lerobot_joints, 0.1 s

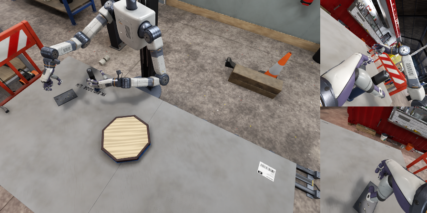R joints 66 2 -35 56 34 -72 29, 751 -1 170, -3 29 -96, 99 12 1, 29, tips 16 17 107, 16 78 107, 6 44 74, -10 41 66, -21 39 59. L joints 3 26 -6 117 84 -38 41, 514 105 190, 9 -100 0, -100 -9 0, 96, tips 15 12 123, 21 -102 125, 4 -106 126, -13 -107 121, -28 -104 102. Torso joints 628. Base. Camera 799 948 1048, -42 -34 -84, -69 72 5
{"right_j1.pos": 65.6, "right_j2.pos": 2.0, "right_j3.pos": -35.3, "right_j4.pos": 56.4, "right_j5.pos": 34.2, "right_j6.pos": -71.7, "right_j7.pos": 29.0, "right_grip.pos": 30, "right_thumb_x.pos": 16.0, "right_thumb_y.pos": 16.7, "right_thumb_z.pos": 106.6, "right_index_x.pos": 16.2, "right_index_y.pos": 77.6, "right_index_z.pos": 107.3, "right_middle_x.pos": 6.0, "right_middle_y.pos": 43.7, "right_middle_z.pos": 74.2, "right_ring_x.pos": -9.8, "right_ring_y.pos": 40.6, "right_ring_z.pos": 66.5, "right_little_x.pos": -20.8, "right_little_y.pos": 39.0, "right_little_z.pos": 59.5, "left_j1.pos": 2.7, "left_j2.pos": 25.6, "left_j3.pos": -5.6, "left_j4.pos": 116.5, "left_j5.pos": 83.5, "left_j6.pos": -38.3, "left_j7.pos": 41.4, "left_grip.pos": 100, "left_thumb_x.pos": 14.7, "left_thumb_y.pos": 12.2, "left_thumb_z.pos": 122.8, "left_index_x.pos": 21.0, "left_index_y.pos": -102.2, "left_index_z.pos": 125.3, "left_middle_x.pos": 4.4, "left_middle_y.pos": -105.7, "left_middle_z.pos": 125.7, "left_ring_x.pos": -12.6, "left_ring_y.pos": -106.6, "left_ring_z.pos": 121.4, "left_little_x.pos": -28.1, "left_little_y.pos": -104.4, "left_little_z.pos": 102.2, "t1.pos": 628.1, "forward.pos": 0.0, "left.pos": 0.0, "turn_left.pos": 0.0}

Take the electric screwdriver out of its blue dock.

{"right_j1.pos": 65.6, "right_j2.pos": 2.0, "right_j3.pos": -35.4, "right_j4.pos": 56.5, "right_j5.pos": 34.2, "right_j6.pos": -71.7, "right_j7.pos": 29.0, "right_grip.pos": 30, "right_thumb_x.pos": 15.9, "right_thumb_y.pos": 16.4, "right_thumb_z.pos": 106.4, "right_index_x.pos": 16.2, "right_index_y.pos": 76.9, "right_index_z.pos": 107.2, "right_middle_x.pos": 6.0, "right_middle_y.pos": 43.7, "right_middle_z.pos": 74.4, "right_ring_x.pos": -9.9, "right_ring_y.pos": 40.7, "right_ring_z.pos": 66.5, "right_little_x.pos": -20.7, "right_little_y.pos": 38.9, "right_little_z.pos": 59.4, "left_j1.pos": 3.5, "left_j2.pos": 24.8, "left_j3.pos": -6.9, "left_j4.pos": 116.4, "left_j5.pos": 81.8, "left_j6.pos": -38.0, "left_j7.pos": 42.2, "left_grip.pos": 100, "left_thumb_x.pos": 14.7, "left_thumb_y.pos": 12.3, "left_thumb_z.pos": 122.8, "left_index_x.pos": 21.3, "left_index_y.pos": -105.4, "left_index_z.pos": 123.9, "left_middle_x.pos": 4.4, "left_middle_y.pos": -105.9, "left_middle_z.pos": 125.7, "left_ring_x.pos": -12.6, "left_ring_y.pos": -106.6, "left_ring_z.pos": 121.4, "left_little_x.pos": -28.5, "left_little_y.pos": -104.2, "left_little_z.pos": 101.9, "t1.pos": 628.2, "forward.pos": 0.0, "left.pos": 0.0, "turn_left.pos": 0.0}
